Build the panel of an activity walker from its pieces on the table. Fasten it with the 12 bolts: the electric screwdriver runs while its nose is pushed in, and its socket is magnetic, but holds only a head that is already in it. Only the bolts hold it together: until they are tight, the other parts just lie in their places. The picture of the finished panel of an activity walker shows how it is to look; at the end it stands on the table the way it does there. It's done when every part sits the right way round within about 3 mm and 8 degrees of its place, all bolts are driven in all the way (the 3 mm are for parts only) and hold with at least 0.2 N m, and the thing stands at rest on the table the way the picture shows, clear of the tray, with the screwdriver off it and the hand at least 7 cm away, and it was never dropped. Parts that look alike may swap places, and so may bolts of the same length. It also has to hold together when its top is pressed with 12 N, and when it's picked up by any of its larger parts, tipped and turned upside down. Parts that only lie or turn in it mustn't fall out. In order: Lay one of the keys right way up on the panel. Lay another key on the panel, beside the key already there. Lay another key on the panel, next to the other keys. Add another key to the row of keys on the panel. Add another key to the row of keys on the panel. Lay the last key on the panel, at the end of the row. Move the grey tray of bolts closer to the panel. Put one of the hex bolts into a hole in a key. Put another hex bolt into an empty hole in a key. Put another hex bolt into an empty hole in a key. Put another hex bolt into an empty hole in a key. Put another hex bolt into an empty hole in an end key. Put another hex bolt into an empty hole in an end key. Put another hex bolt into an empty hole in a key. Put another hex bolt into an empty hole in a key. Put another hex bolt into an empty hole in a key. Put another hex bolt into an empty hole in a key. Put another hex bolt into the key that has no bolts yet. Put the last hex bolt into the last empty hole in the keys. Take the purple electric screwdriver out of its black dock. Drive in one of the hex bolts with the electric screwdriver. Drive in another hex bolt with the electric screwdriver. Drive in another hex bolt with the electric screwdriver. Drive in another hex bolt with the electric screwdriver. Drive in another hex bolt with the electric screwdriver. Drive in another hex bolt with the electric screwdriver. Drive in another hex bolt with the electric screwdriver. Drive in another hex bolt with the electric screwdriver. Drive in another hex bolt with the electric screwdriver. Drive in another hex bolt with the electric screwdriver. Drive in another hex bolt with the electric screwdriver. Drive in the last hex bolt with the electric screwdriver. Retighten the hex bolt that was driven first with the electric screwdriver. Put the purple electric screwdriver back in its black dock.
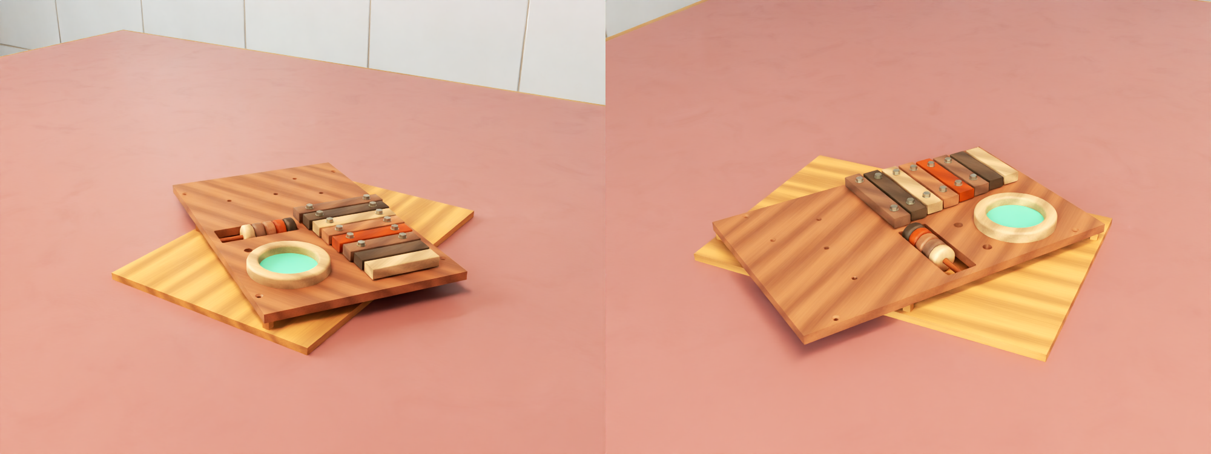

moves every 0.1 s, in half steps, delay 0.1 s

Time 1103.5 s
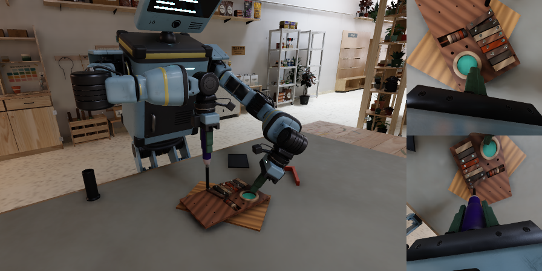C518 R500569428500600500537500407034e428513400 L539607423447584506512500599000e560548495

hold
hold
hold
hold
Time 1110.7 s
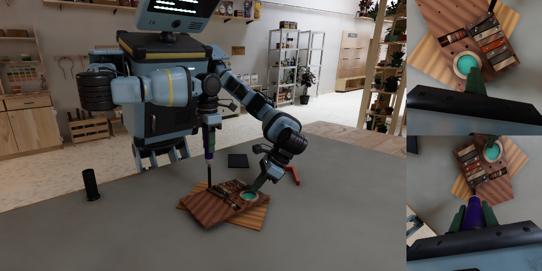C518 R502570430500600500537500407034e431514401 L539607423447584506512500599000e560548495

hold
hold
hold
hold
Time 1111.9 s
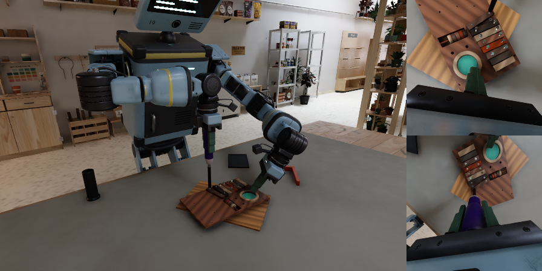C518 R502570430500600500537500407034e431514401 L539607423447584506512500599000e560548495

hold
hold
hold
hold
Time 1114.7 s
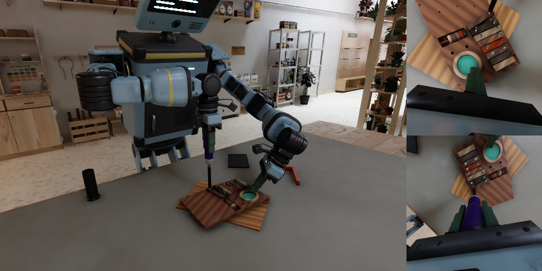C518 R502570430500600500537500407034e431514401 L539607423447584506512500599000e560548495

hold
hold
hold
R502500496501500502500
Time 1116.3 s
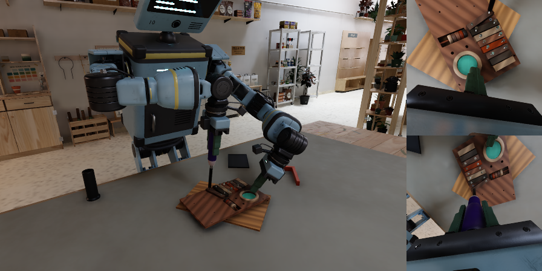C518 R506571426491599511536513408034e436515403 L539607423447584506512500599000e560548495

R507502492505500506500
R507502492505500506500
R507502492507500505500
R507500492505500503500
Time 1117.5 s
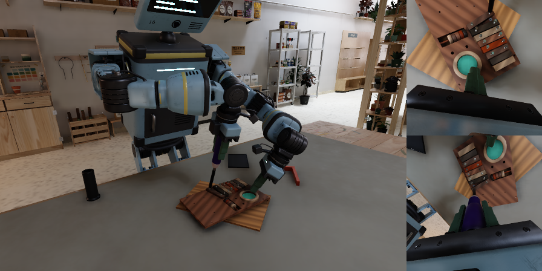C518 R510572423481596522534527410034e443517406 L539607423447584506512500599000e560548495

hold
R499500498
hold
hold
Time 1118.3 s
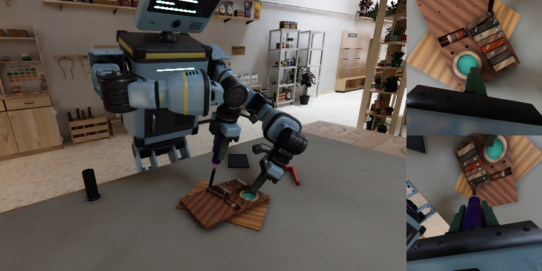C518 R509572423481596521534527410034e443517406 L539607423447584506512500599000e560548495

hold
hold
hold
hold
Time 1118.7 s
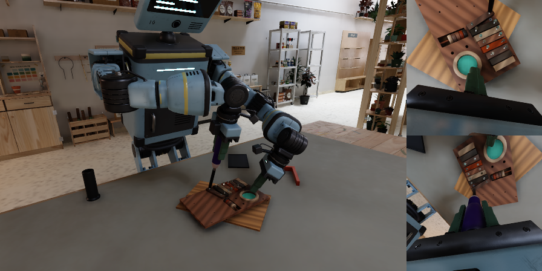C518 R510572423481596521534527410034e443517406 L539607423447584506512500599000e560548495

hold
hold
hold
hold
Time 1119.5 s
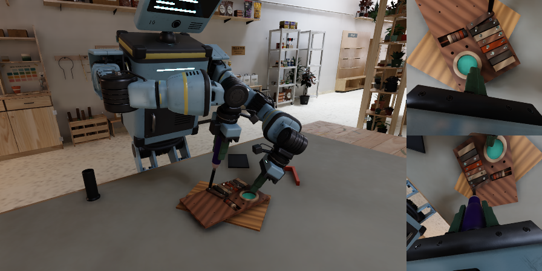C518 R510572423481596521534527410034e443517406 L539607423447584506512500599000e560548495

hold
hold
hold
hold
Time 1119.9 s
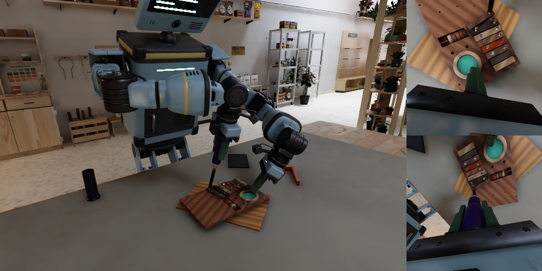C518 R510572423481596521534527410034e443517406 L539607423447584506512500599000e560548495

hold
hold
hold
hold
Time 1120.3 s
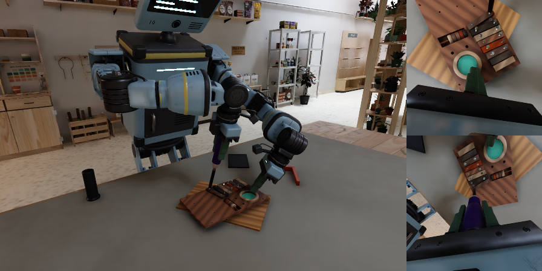C518 R510572423481596521534527410034e443517406 L539607423447584506512500599000e560548495

hold
hold
hold
hold
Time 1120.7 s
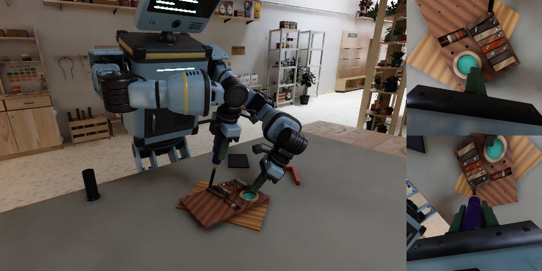C518 R510572423481596521534527410034e443517406 L539607423447584506512500599000e560548495

hold
hold
hold
hold
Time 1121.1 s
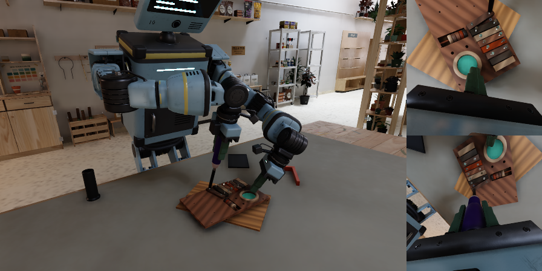C518 R510572423481596521534527410034e443517406 L539607423447584506512500599000e560548495

hold
hold
hold
hold
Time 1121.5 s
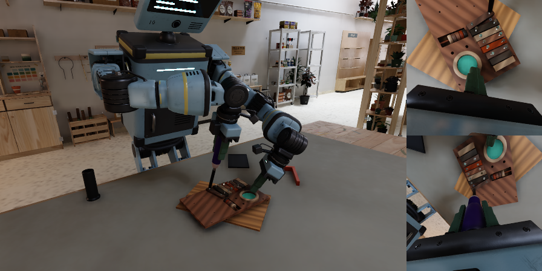C518 R510572423481596521534527410034e443517406 L539607423447584506512500599000e560548495

hold
hold
hold
hold
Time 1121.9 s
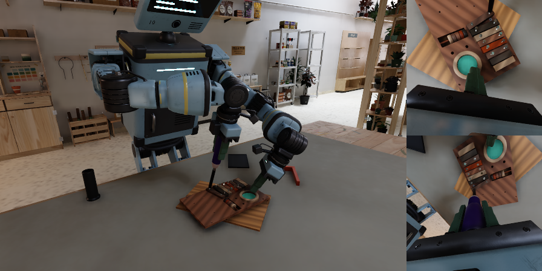C518 R510572423481596521534527410034e443517406 L539607423447584506512500599000e560548495

hold
hold
hold
hold
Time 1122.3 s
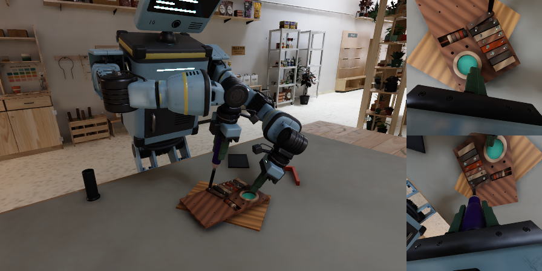C518 R510572423481596521534527410034e443517406 L539607423447584506512500599000e560548495

hold
hold
hold
hold
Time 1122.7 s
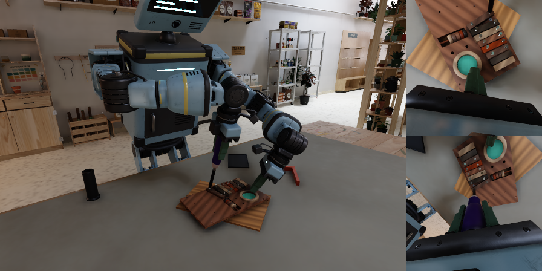C518 R510572423481596521534527410034e443517406 L539607423447584506512500599000e560548495

hold
hold
hold
hold
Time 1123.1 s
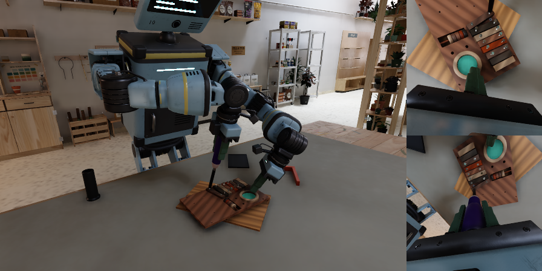C518 R510572423481596521534527410034e443517406 L539607423447584506512500599000e560548495

hold
hold
hold
hold
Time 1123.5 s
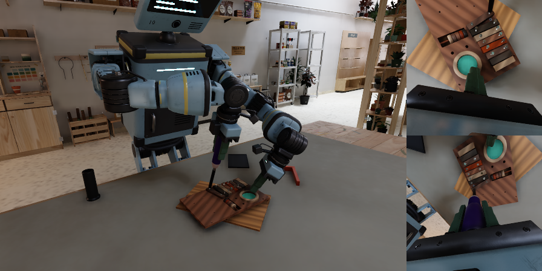C518 R510572423481596521534527410034e443517406 L539607423447584506512500599000e560548495

hold
hold
hold
hold
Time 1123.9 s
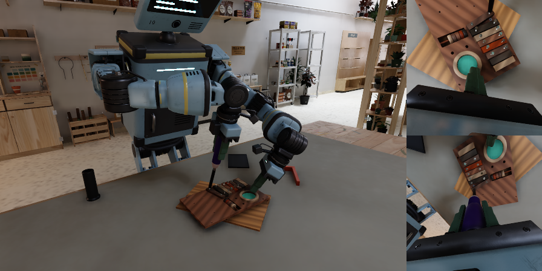C518 R510572423481596521534527410034e443517406 L539607423447584506512500599000e560548495

hold
hold
hold
hold
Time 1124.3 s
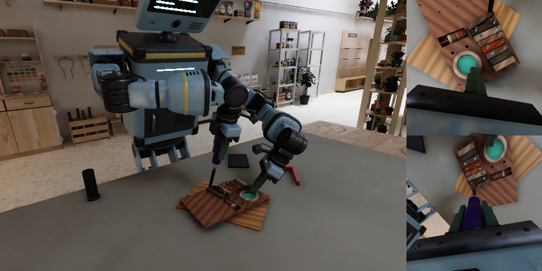C518 R510572423481596521534527410034e443517406 L539607423447584506512500599000e560548495

hold
hold
hold
hold
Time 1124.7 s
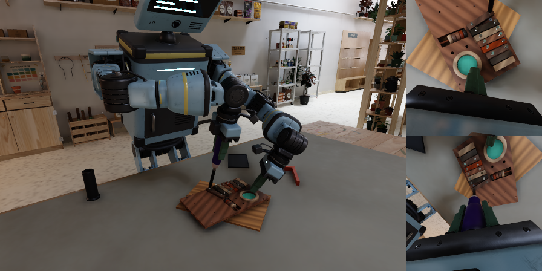C518 R510572423481596521534527410034e443517406 L539607423447584506512500599000e560548495

hold
hold
hold
hold
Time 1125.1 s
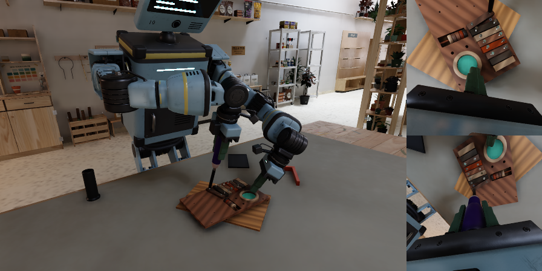C518 R510572423481596521534527410034e443517406 L539607423447584506512500599000e560548495

hold
hold
hold
hold
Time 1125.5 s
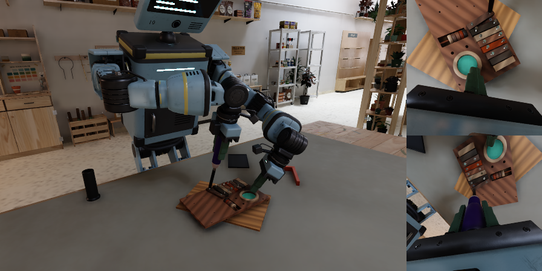C518 R510572423481596521534527410034e443517406 L539607423447584506512500599000e560548495

hold
hold
hold
hold
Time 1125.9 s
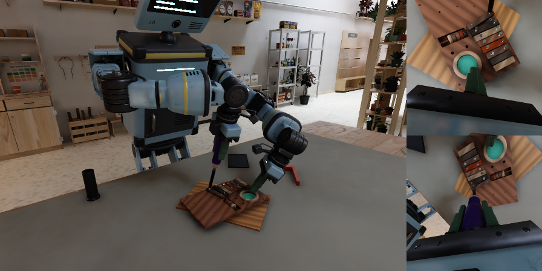C518 R510572423481596521534527410034e443517406 L539607423447584506512500599000e560548495

hold
hold
hold
hold
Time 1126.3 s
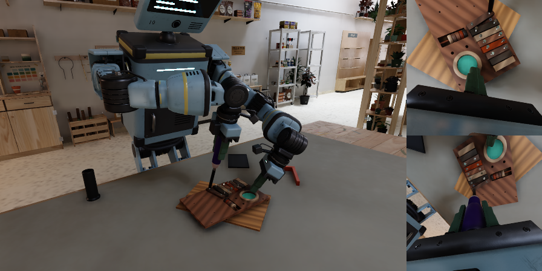C518 R510572423481596521534527410034e443517406 L539607423447584506512500599000e560548495

hold
hold
R505500496502500503500
R507500492507500505500
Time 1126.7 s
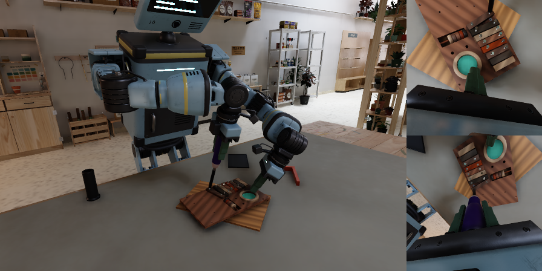C518 R510572423481596521534527410034e443517406 L539607423447584506512500599000e560548495

R507502492507500505500
R507502492505500506500
R507504492505500506500
R508504494507500505500
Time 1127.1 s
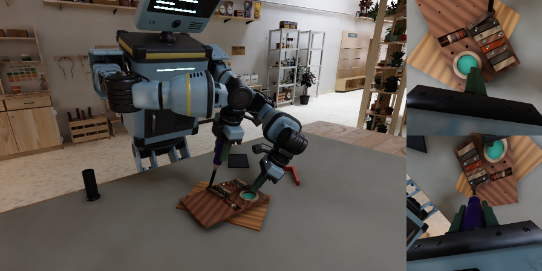C518 R511572421476594526533533411034e447517409 L539607423447584506512500599000e560548495

R507504492507500505500
R507502492505500506500
hold
hold
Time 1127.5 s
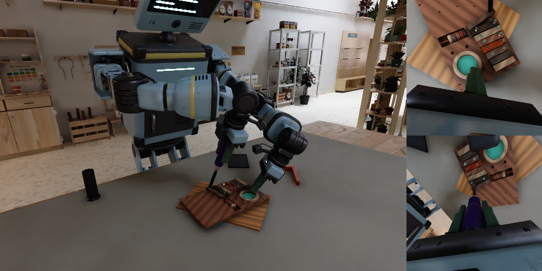C518 R512573420473592529531537413034e451518411 L539607423447584506512500599000e560548495

R500498497
hold
hold
R502498499
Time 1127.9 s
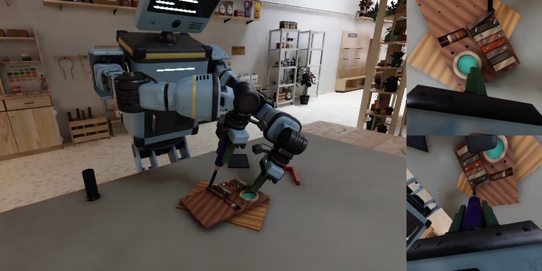C518 R512573420473592529531537413034e451518411 L539607423447584506512500599000e560548495

hold
hold
hold
hold
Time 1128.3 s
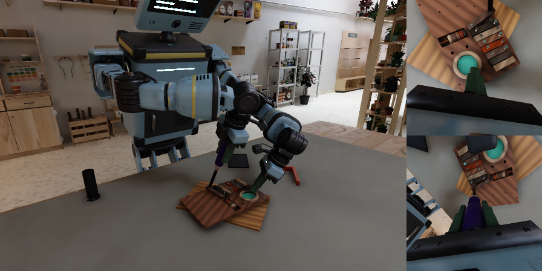C518 R512573420473592529531537413034e451518411 L539607423447584506512500599000e560548495

hold
hold
hold
hold
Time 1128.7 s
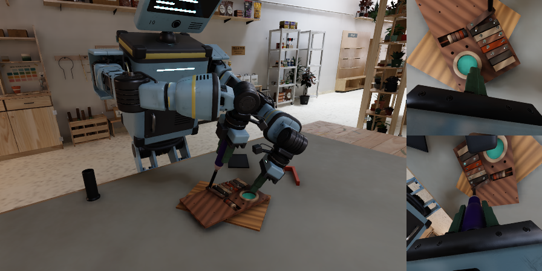C518 R512573420473592529531537413034e451518411 L539607423447584506512500599000e560548495

hold
hold
hold
hold
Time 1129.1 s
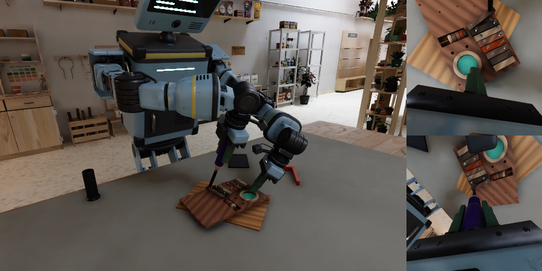C518 R512573420473592529531537413034e451518411 L539607423447584506512500599000e560548495

hold
hold
hold
hold
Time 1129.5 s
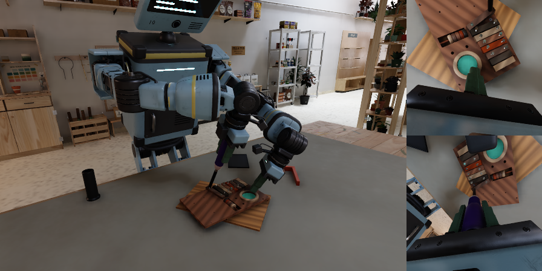C518 R512573420473592529531537413034e451518411 L539607423447584506512500599000e560548495

hold
hold
hold
hold
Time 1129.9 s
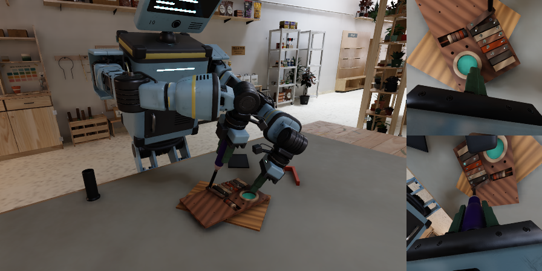C518 R512573420473592529531537413034e451518411 L539607423447584506512500599000e560548495

hold
hold
hold
hold
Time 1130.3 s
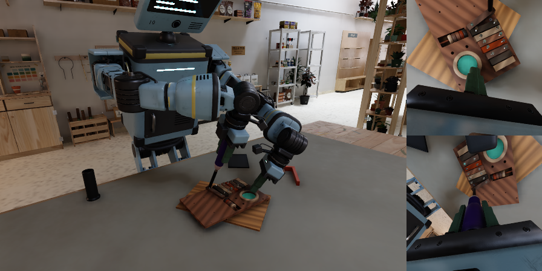C518 R512573420473592529531537413034e451518411 L539607423447584506512500599000e560548495

hold
hold
hold
hold
